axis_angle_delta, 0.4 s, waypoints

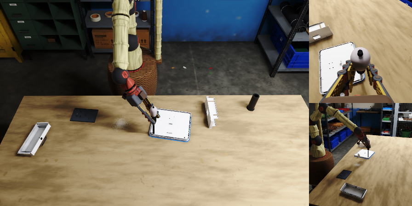R 611 163 918, 28 56 -78, 90 -44 1, 29. Base. Camera 1373 171 1893, -66 0 -75, 0 100 0

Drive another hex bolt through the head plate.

position: 0.0 0.2 0.1; rotation: 0.26 -0.95 -0.17 0.3; gripper: 0.0
